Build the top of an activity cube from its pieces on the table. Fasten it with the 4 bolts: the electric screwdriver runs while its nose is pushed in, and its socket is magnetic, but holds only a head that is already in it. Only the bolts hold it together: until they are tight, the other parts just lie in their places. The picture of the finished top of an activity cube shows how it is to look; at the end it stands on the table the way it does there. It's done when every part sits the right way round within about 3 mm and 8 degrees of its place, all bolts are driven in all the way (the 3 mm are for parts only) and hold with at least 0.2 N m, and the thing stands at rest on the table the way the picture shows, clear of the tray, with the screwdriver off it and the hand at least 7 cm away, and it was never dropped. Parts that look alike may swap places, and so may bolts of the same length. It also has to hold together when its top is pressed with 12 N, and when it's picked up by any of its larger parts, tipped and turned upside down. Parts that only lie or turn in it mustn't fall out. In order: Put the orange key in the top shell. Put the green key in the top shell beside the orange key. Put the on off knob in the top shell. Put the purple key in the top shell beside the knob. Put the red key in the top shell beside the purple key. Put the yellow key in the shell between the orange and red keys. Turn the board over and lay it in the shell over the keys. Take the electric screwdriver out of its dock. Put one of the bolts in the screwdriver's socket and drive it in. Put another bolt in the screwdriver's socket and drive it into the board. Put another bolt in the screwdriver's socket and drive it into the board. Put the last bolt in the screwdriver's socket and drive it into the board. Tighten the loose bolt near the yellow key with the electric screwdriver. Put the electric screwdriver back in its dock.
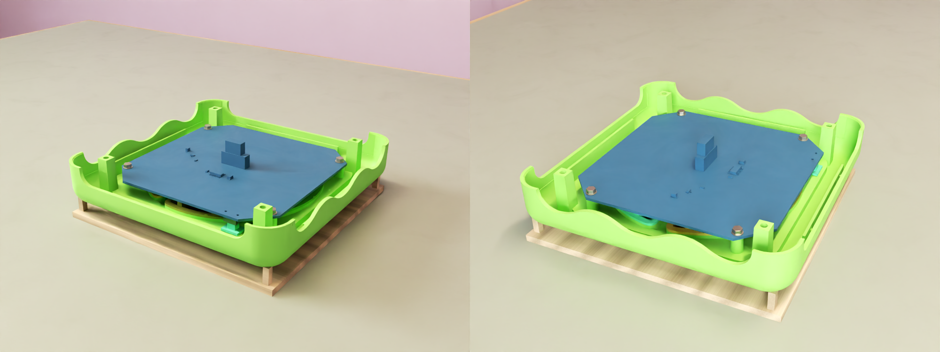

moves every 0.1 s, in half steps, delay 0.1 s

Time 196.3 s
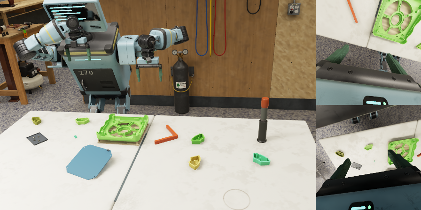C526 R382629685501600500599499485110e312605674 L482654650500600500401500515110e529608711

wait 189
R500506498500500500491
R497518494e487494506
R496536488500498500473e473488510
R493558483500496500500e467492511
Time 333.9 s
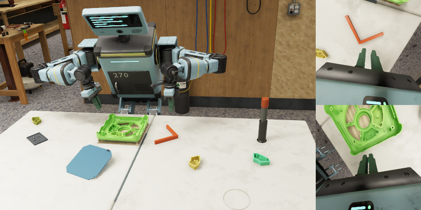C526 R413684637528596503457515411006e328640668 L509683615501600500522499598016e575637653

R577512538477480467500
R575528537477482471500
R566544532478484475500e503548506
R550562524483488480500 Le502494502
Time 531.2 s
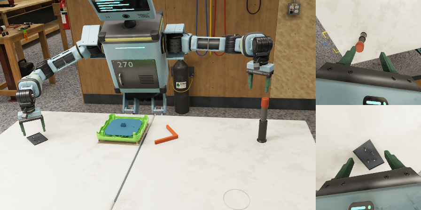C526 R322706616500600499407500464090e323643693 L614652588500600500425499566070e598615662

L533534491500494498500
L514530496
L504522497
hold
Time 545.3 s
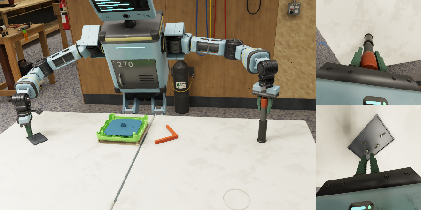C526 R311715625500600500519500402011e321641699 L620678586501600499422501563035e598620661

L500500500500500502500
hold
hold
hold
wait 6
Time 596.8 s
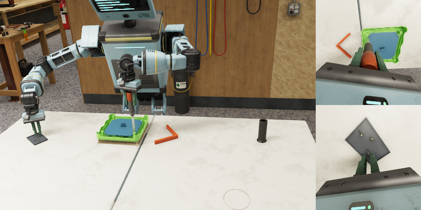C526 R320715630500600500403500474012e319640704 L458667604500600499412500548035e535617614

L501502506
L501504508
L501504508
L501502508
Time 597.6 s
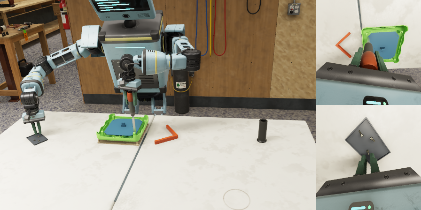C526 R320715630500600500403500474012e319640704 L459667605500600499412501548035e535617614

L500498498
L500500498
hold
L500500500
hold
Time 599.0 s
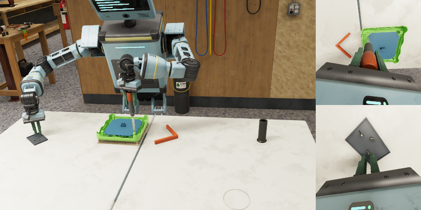C526 R320715630500600500403500474012e319639704 L458667604500600499412501548035e533630615

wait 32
L502500502
L504502501
L506502501
hold
L502502500
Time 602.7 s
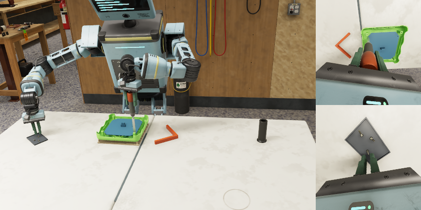C526 R320715630500600500403500474012e319639705 L459668605499600499412500548035e534630616

L498502500
L496502501
L496500501
L496500499
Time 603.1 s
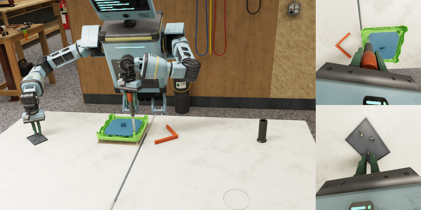C526 R320715630500600500403500474012e319639704 L459668605500600499412500548035e533630616

hold
L500500498500500500500
L502500500
L504500499
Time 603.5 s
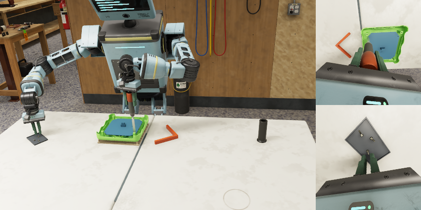C526 R320715630500600500403500474012e319639704 L458668605501600499412501548035e532630615

hold
hold
hold
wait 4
Le483552509
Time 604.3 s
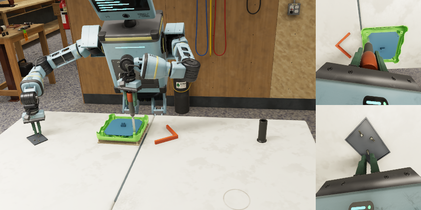C526 R320715630500600500403500474012e319639704 L459668605500600499412500548035e533630616

hold
hold
hold
hold
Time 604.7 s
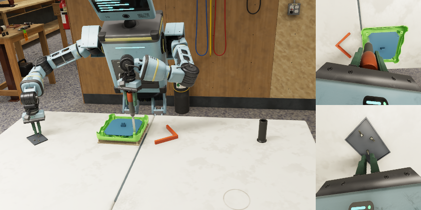C526 R320715630500600500403500474012e319640705 L459668604500600499412500548035e531637617

hold
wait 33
L500502500
L500504500e504490497
L500506500
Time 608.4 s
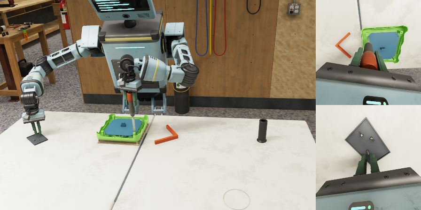C526 R320715630500600500403500474012e319640705 L459668605500600499412500548035e531637617

L500508500e506486499
L500510500e506484497
L500510500
Le504494499
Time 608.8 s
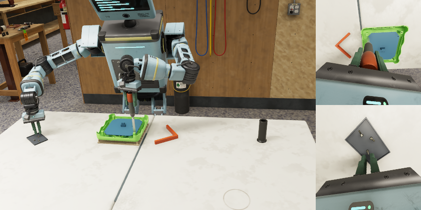C526 R320715630500600500403500474012e319639704 L458668605500600499412500548035e532633616

hold
hold
hold
hold
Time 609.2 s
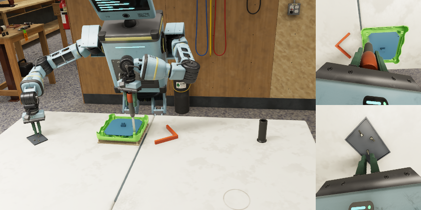C526 R320715630500600500403500474012e319639704 L458669605500600499412501548035e533632616

hold
hold
hold
hold
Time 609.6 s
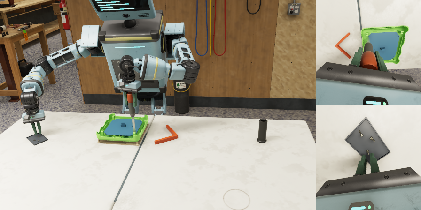C526 R320715630500600500403500474012e319639704 L458669605500600499412501548035e533632616

hold
hold
hold
L500508500
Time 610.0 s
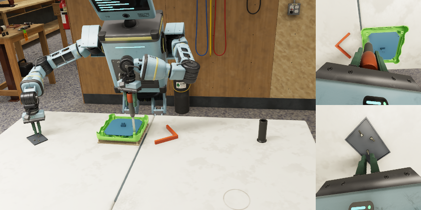C526 R320715630500600500403500474012e319639704 L458669605500600499412501548035e533632616

L502512500e504494499
L502512498
hold
L500486500e503472493
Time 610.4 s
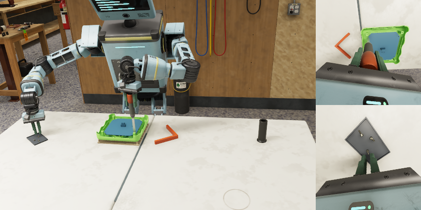C526 R320715630500600500403500474012e319639704 L459669604500600499412500548035e533631616

L500458500e504440489
L500458500
L500474500
Le502492500
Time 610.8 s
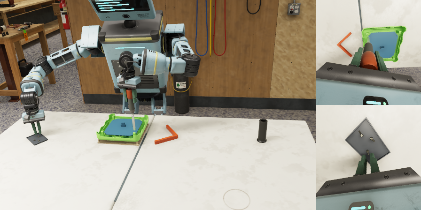C526 R320715630500600500403500474012e319640705 L459663604500600499412501548035e534623614

hold
hold
hold
hold
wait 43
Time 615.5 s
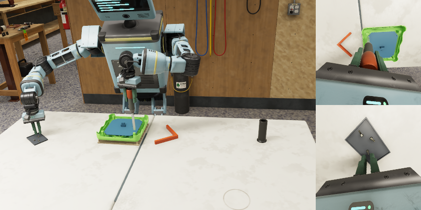C526 R320715630500600500403500474012e319640705 L459663604500600499412501548035e534622614

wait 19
R501502496
R501506492500498500500
R502506490500496500500
R503506491500496500500
R501508496
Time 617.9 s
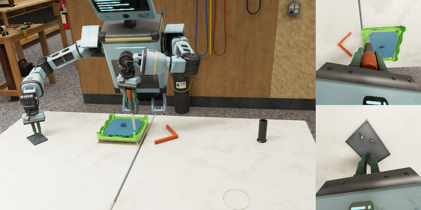C526 R321716628500600500404500473012e320641703 L459663604500600499412501548035e534622614

R500510498
R500510500
R500510502
R500510502
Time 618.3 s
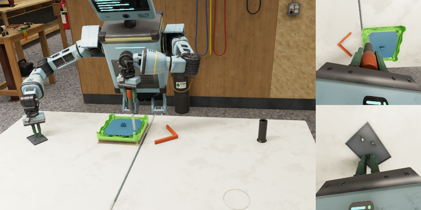C526 R321718628500600500404500472012e320642702 L459663604500600499412501548035e534622614

R498510500
R498508500
R500500500
hold
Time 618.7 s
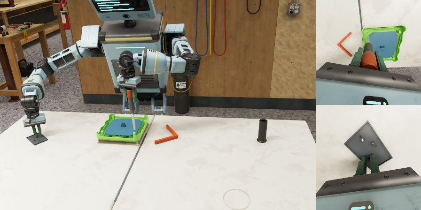C526 R321719628500600500404500472012e321643702 L459663604500600499412501548035e534622614

hold
hold
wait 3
R500500500500500500488
hold
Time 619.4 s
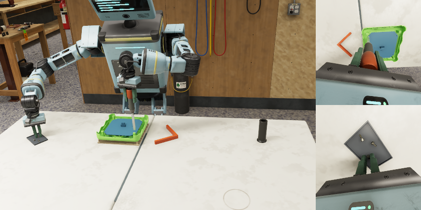C526 R321719628500600500404500472012e321643702 L459663604500600499412501548035e534622614

hold
hold
R498500500
R497498496
R497498492500500500515
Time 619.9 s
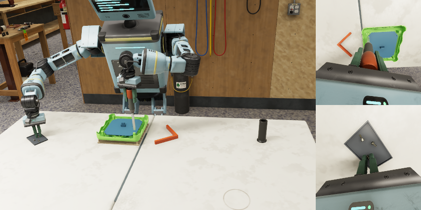C526 R321719628500600500404500472008e321643702 L459663604500600499412501548035e534622614

R499498492500500500503
hold
R499500504
R497500509
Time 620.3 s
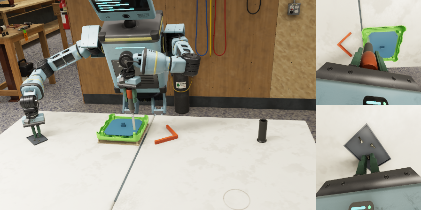C526 R320719627500600500404500472011e321643701 L459663604500600499412501548035e534622614

R497500509
R497500509
hold
R498502502
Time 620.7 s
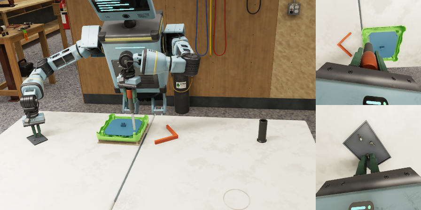C526 R320719628500600500404500472011e320642703 L459663604500600499412501548035e534622614

hold
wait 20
R500500500500500500489
hold
hold
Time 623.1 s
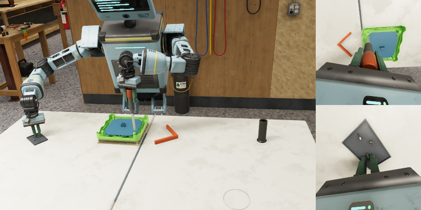C526 R320719629500600500404500472011e320642703 L459663604500600499412501548035e534622614

hold
hold
hold
hold
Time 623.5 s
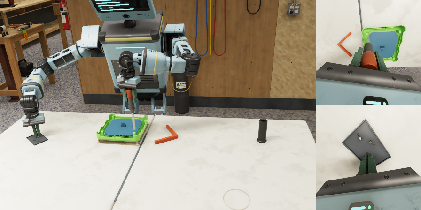C526 R320719629500600500404500472003e320642703 L459663604500600499412501548035e534622614

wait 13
R500498502 L500496500
R500486500 L500484500e502480498
R502472500 L498468502e502460498
R508456501499494496500 L491448507501498504500
R519446503499488492500 L480434513501494508500
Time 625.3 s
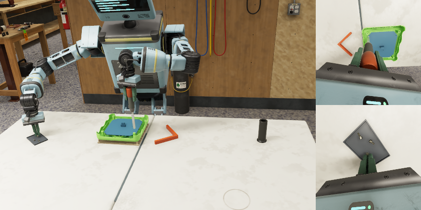C526 R320716629500600500404500472003e320641703 L459660604500600499412501548035e534618614

R539452506496480485500 L459432523502490514500e482470499
R559460505494470477500 L440436532503486522500
R570472507492462473500 L429446536506484525500
R576482508489458469500 L425458538508482527500
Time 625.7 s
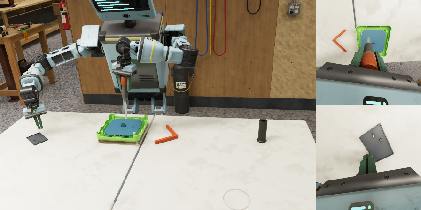C526 R328706629511599497410509458003e318636706 L450646609490599500410491542035e530612614

R576488506485458470500 L421462541509482529500
R578492504483460470500 L418468543511482529500
R578494506481460471500 L416476544511482529500
R576494508479460471500 L414484544511482529500
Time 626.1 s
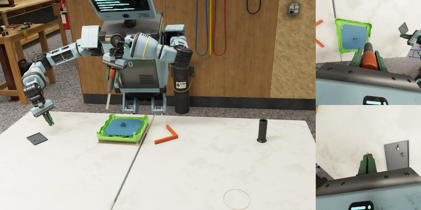C526 R344703631533594494430520431003e318635709 L433638618469595504409470528035e522613613

R576492508475462471500 L419500541510486525500
R578490508473464472500 L427518536509490519500
R580486510474466474500 L443536523506492511500
R582484509472468474500 L459544512
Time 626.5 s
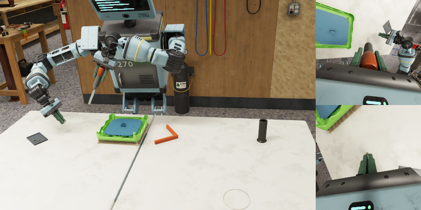C526 R361701633553584491458517411003e318637711 L416638626453588507413452515035e513618614

R582476503472472476500 L474538504
R579468500474476478500 L484526502
R564460496481482485500 L494512499
R546454495491490491500
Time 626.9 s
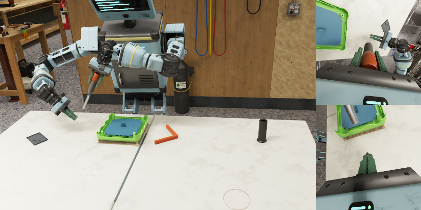C526 R379696634569571488480504402003e318640712 L409646628451587507414451513035e509622615

R530460495 L502498500500500502500
R518472499
R508486501500500500500
hold
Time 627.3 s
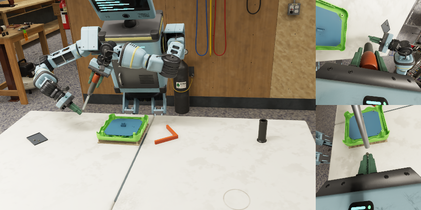C526 R386688633572568489484500401003e319640710 L409647628451587507414450513035e509623615

hold
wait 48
R500498500
R501496496
R505494491
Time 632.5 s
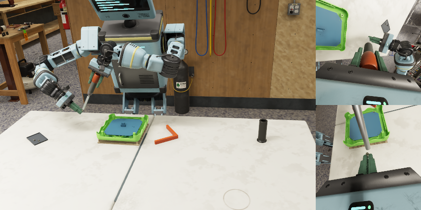C526 R386687633572568489484500401003e319640710 L409647628451587507414450513035e509623615

R505492491
R503488493
R504488497
R504492499
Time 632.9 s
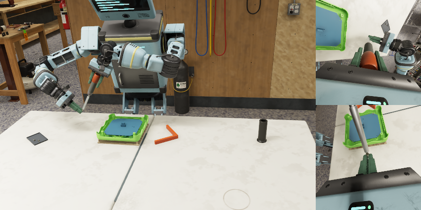C526 R387686631572568489484500401003e319640709 L409647628451587507414450513035e509623615

R504494499
R506492499
R506490499
R506490499
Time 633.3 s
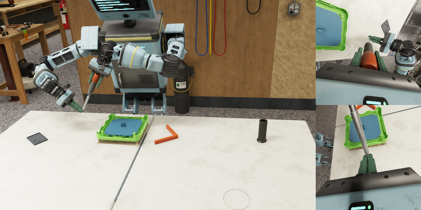C526 R388684631572568489484500401003e319640709 L409646628451587507414450513035e509623615

R508488499
R508488499
R508486499
R508486501
